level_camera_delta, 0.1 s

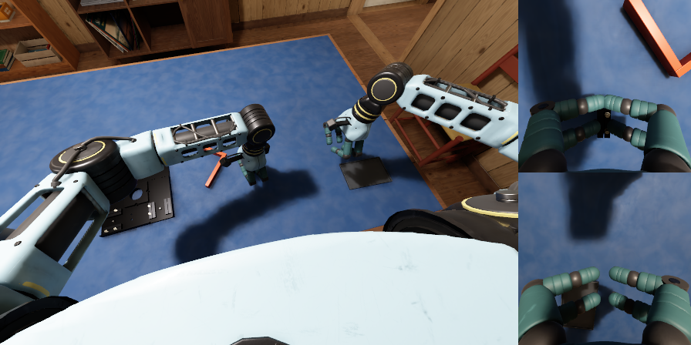R 222 502 327, -20 98 -7, -32 0 95, 10, tips 19 -13 109, 19 13 109, -19 13 109, -19 -13 109. L -30 569 279, -11 99 -5, -44 0 90, 0, tips 19 5 108, 19 -6 108, -19 -13 109, -19 11 109. Base. Camera 1370, 0 90 44, 100 0 0

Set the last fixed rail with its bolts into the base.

R500500500t500500500i500500500m500500500r500500500 L478482501500474500500t500494496i500509493m500511491r500488491 B500500500
